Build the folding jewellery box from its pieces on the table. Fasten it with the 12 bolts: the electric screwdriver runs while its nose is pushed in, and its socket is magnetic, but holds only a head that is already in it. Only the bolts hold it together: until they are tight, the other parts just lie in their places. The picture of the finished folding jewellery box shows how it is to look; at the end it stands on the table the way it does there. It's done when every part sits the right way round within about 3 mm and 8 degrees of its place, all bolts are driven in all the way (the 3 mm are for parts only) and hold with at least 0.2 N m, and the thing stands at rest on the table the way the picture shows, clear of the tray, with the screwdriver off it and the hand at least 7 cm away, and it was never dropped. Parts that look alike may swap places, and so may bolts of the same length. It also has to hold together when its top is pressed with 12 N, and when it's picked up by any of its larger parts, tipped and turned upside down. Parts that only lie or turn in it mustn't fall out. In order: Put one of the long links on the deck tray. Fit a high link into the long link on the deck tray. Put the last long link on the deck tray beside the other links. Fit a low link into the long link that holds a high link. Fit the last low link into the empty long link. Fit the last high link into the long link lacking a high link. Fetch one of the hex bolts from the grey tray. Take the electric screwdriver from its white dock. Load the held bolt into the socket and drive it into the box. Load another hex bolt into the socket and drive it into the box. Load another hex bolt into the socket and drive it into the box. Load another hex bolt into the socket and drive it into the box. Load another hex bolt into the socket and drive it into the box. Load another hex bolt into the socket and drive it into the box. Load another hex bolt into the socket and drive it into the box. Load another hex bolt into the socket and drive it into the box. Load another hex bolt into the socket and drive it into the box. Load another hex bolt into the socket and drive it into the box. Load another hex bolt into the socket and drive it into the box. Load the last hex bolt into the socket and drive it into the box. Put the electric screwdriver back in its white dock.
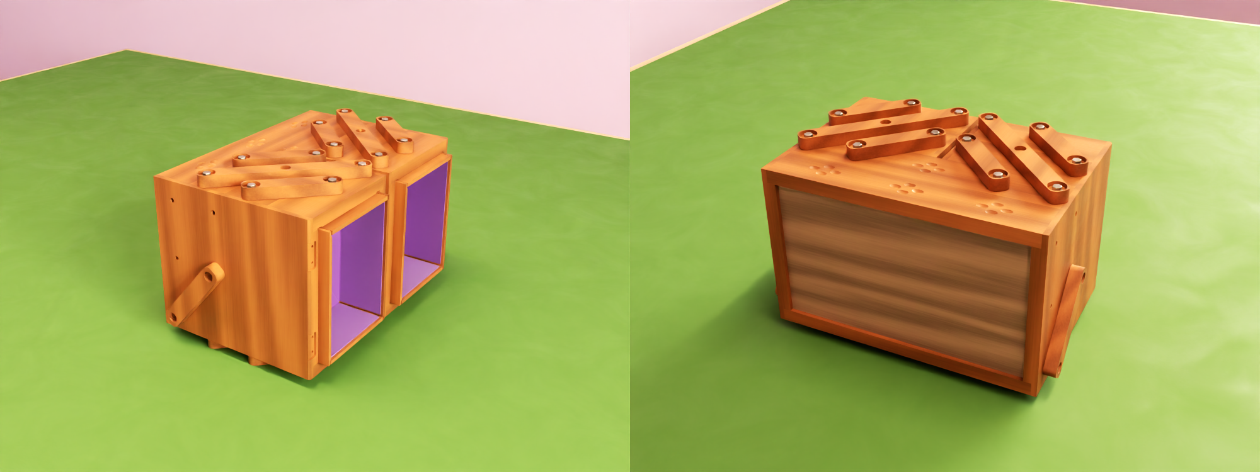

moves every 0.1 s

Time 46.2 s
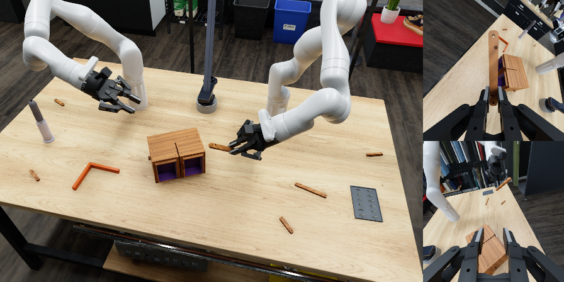C545 R442670455589541481469525408034e353610544 L516687428424563517482455587013e594603484

R530500492527513470500 L463469525518492523500
R529500493528510470500 L459480526515494522500
R524501495523507476500 L456490529513497521500
R517501496516504483500 L456496530511498520500
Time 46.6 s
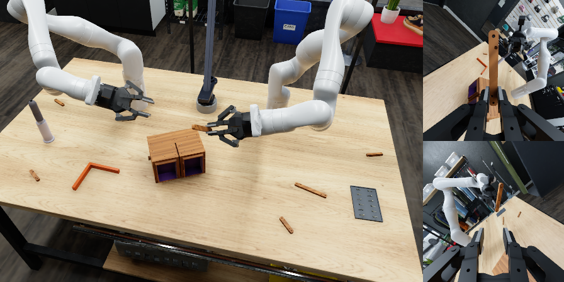C545 R453670453597513479475567430034e343624533 L498679440408532521495434575013e599606482

R510499499508502490500 L455498529509498519500e505519475
L454499528507499519500
R501500501 L455499526506499519500
R500501500500500500500 L457498523505499518500
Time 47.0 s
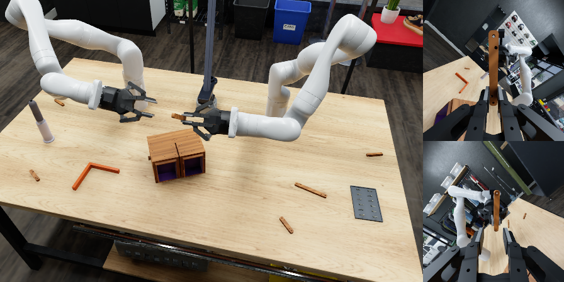C545 R454671452597508478479571433034e340628530 L479677451402503522513428568013e601617468

L465499517504500513500
L476500510503500509500
L488500504
hold
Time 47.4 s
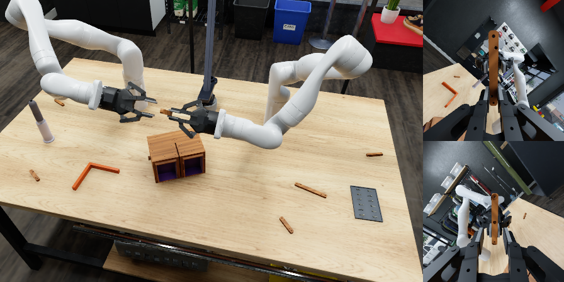C545 R454671453597509478479571433034e340628530 L470677454403492522521428566013e598627457

hold
L500501501
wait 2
L500500500
hold
R502500499
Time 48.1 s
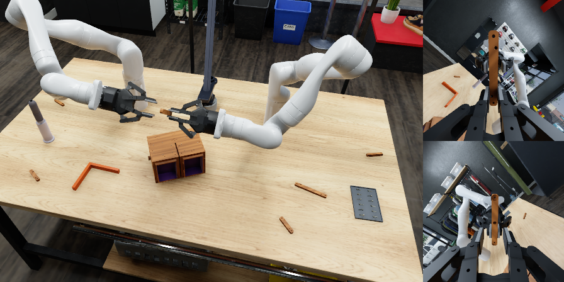C545 R454671453597508478479571433034e340628530 L470677454403492522521428566013e598627457

R505501498
R510501496500500499500
R516502494
R518502494500501499500
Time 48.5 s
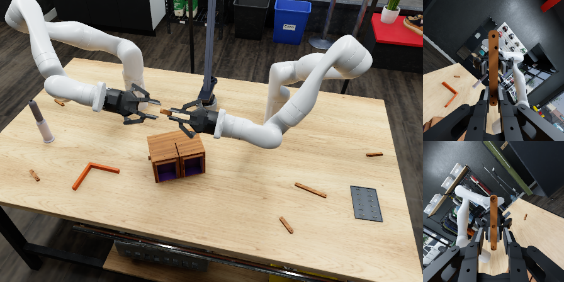C545 R458671451597508478479571433034e341630526 L470677454403492522521428566013e598627457

R515501496
R508500498
hold
hold
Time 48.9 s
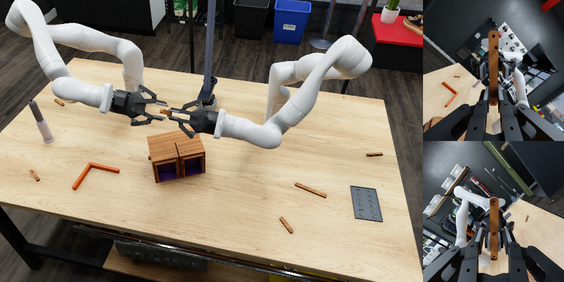C545 R463671450597507477479572433034e342631523 L470677454403492522521428566013e598627457

R499501499
R499501499500500500466
hold
hold
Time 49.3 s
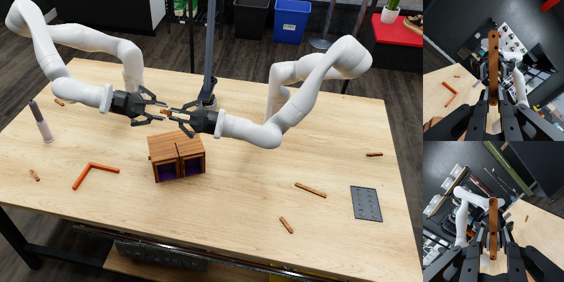C545 R463672450597507477479572433020e342631523 L470677454403492522521428566013e598627457

hold
hold
hold
hold
L500500500500500501500
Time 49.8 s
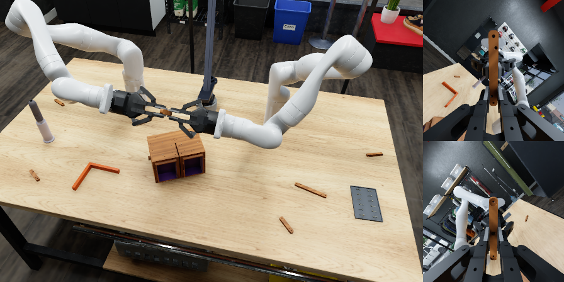C545 R463672450597507477479572433013e342631523 L470677454403492522521428566013e598627457

hold
hold
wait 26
L500500500500500500517
hold
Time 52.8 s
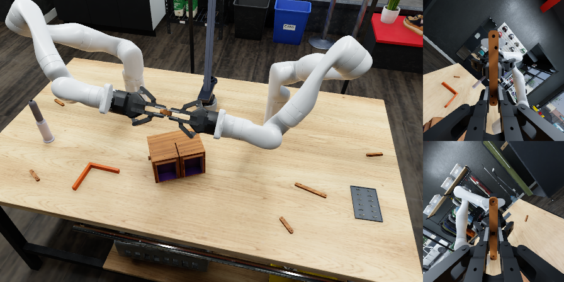C545 R463672450597507477479572433013e342631523 L470677454403492522521428566013e598627457

hold
hold
L501500500
L505500499
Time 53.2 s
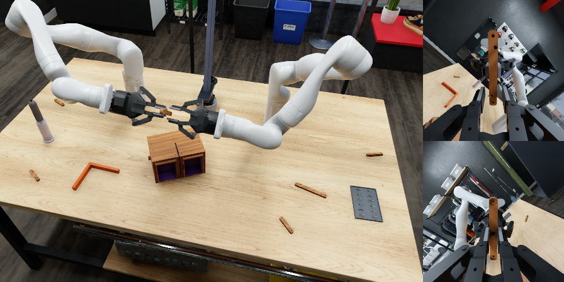C545 R463672450597507477479572433013e342631523 L470677454403491522521428566030e598627457

L511501496499500500500
L517503491493499501500
R500499500501500500500 L517505489486499502500
R500496500506500500500 L508505488480499504500
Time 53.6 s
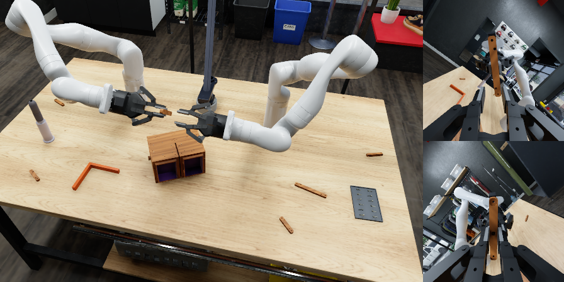C545 R463671450597507477479573435013e342631523 L477679451403493521521439576030e602627458

R500493500513501500500 L497504491475499505500
R501490501519502500500e528465510 L490503495473499505500
R501487501523502500500e540457511 L487502497474498504500
R501485500524503498500e542460510 L484502499476498503500
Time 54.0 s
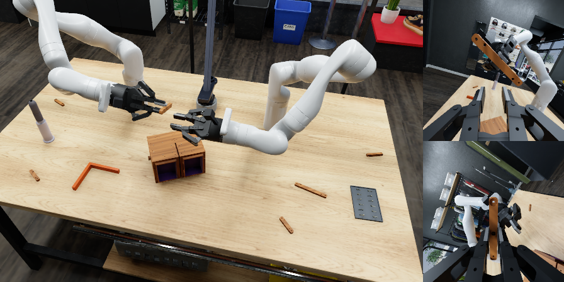C545 R463666450597514478478589460013e353618527 L473680448402495522522474594030e601630456

R500486500523503498500e540468509 L482501500479499502500
R500486500522503497500e536474507 L479501502484500501500
R500486500522503497500e533479506 L478501503488499500500
R500488499520503496500 L481501504493499499500
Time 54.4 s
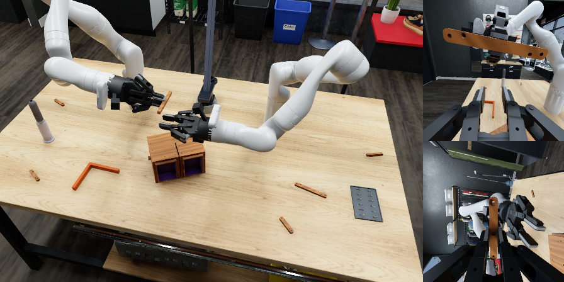C545 R463660450596518479481598493013e369606531 L463681449402499522522496598030e596630455

R501491499516503497500e513492503 L486500503497500499500
R500495499510502498500 L492500502
R501497501
hold
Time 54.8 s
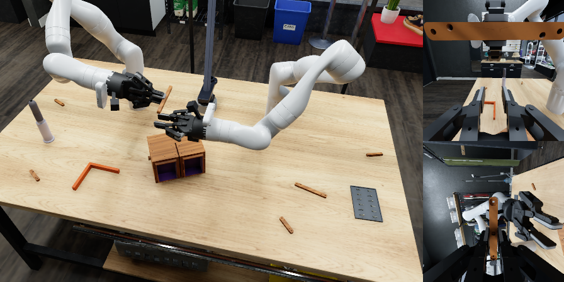C545 R463658450596518479483598506013e373603532 L460681450402500522522498598030e593629454

hold
hold
hold
hold
hold
L499500500
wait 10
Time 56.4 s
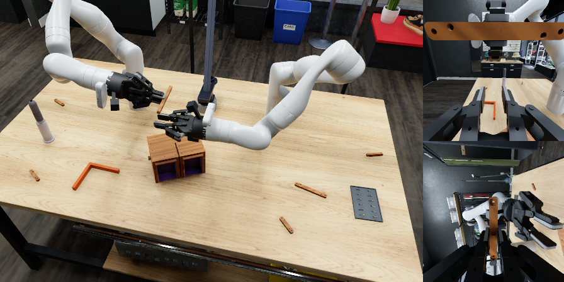C545 R463658450596518479483598506013e373603532 L460681450402500522522497598030e593629454

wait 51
R496500501499500502500 L504500499
R491500502496499507500 L511500498500500500506
R487506504492497515500 L520505492498500497500
R488518508488494522500 L529512486496500494500
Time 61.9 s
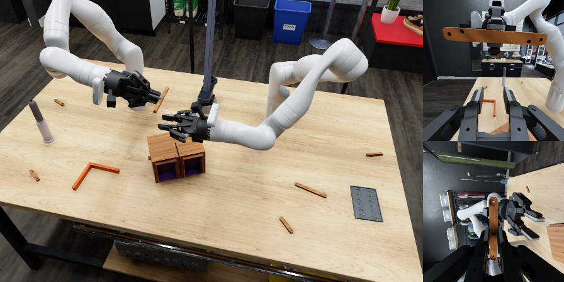C545 R459659451594527479472596499013e375601536 L465682449402502522522498598036e596628456

R491530511486492526500 L534520479494500489500
R495538512487490528500 L534527476492501485500
R499542512487489529500 L533529475490502483500
R501544512488487529500 L535532473490502482500
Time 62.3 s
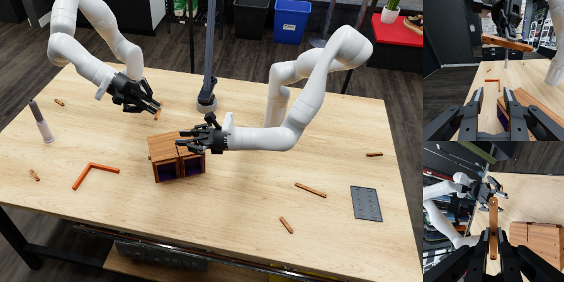C545 R457675456580558483440576474013e385596540 L480692439405523521522505597036e598621463

R502542511490486528500 L535531474490502482500
R501540510491485527500 L533532475489503482500
R501538510492484526500 L532530476489504482500
R500537511494483525500 L531528476490504483500
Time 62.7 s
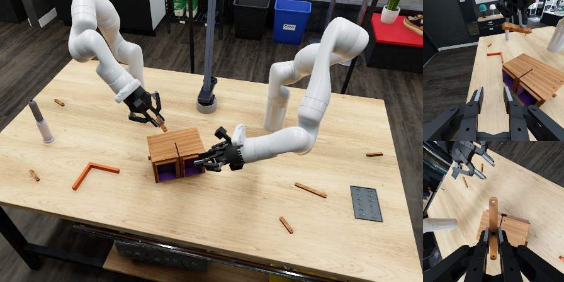C545 R457692460556582488426543449013e394594538 L495706429415550519529513595036e594617466

R500536510495483524500 L530527477490504484500
R500537509497482524500 L530528477490505484500
R501539509499482523500 L530528476489506484500
R500540508500481523500 L531529474489508483500
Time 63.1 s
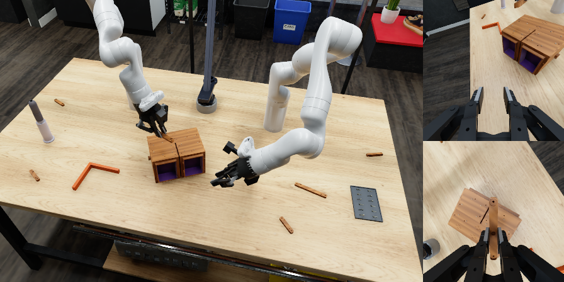C545 R457708464527596495433515427013e404596530 L508718419430570515539519590036e589616465

R499539507501481523500 L533530472488509483500
R498531505501485518500 L534532472488510482500e478505492
R498521504501490512500 L534533472488511482500
R499510502501495506500 L533532472489512482500
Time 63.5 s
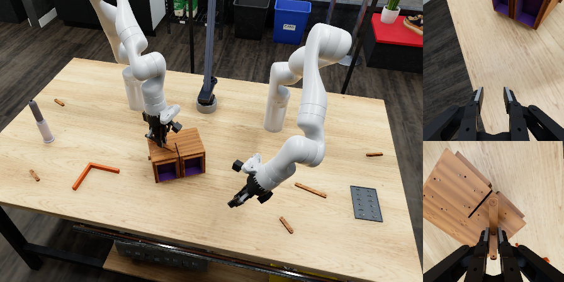C545 R456721465502600499449500414013e415601520 L523731407452587511557521579036e581619461

L537531470490513481500
L536531473491514481500
R501500500 L535530474491515481500
L533529476492515482500
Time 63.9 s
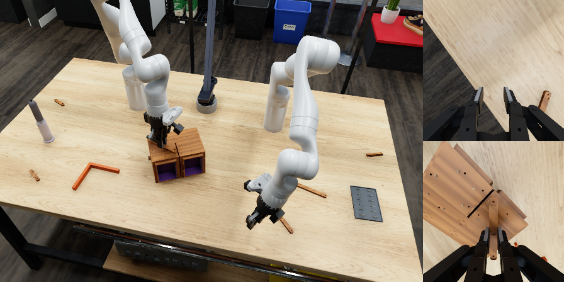C545 R457722466500600500450500413013e416602519 L540745395479598505577513563036e573625455

L529526478494513483500
L522519483496510487500
L513513490497507491500
L506506495
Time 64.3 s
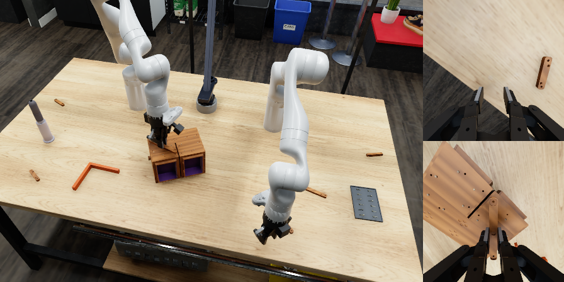C545 R457722466500600500450500413013e416602519 L550753387499600500587501550036e567631451

hold
hold
hold
hold
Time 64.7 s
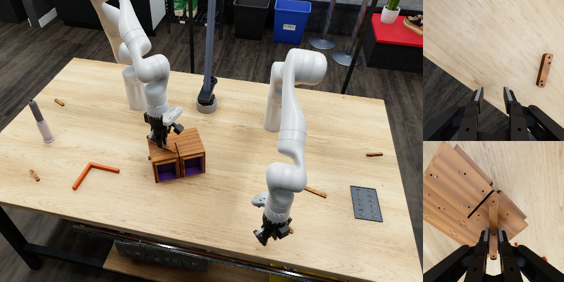C545 R457722466500600500450500413013e416602519 L550754387500600500587500549036e566631451

hold
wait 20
R500502500 L502500501
R500504501 L506500504
R499506501 L514500509500501500500
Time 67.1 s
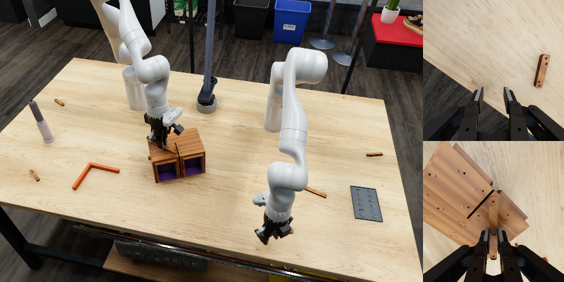C545 R457723466500600500450500413013e416602518 L552754389500600500587500549036e567630451

R499506501 L522500514
R500505501 L529501518e514487510
R500503500 L535502520500501500500
R500502500500499500500 L534505519
